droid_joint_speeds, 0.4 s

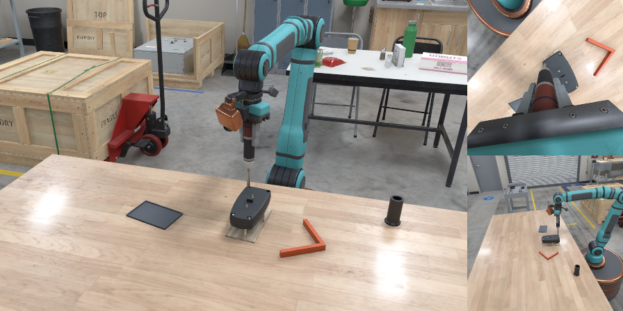R joints 10 -18 112 0 86 17, 466 -68 241, 0 0 -100, 44 90 1, 33. Camera 1648 191 787, -87 -23 -44, -26 97 1

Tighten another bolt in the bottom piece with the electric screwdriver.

[0.00, 0.00, 0.01, 0.00, -0.01, 0.00, 1.00]
